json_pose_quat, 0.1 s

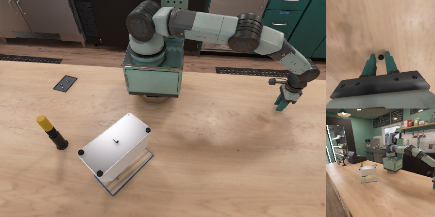R 77 614 28, 0 0 -100, -99 11 0, 28. Camera 726 97 756, -62 -5 -78, -8 100 1
{"arm": {"position": [0.077, 0.614, 0.028], "rotation": [0.002, 0.667, -0.745, 0.000], "gripper": 0.028}}

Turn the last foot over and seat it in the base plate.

{"arm": {"position": [0.078, 0.614, 0.023], "rotation": [0.001, 0.667, -0.745, 0.000]}}
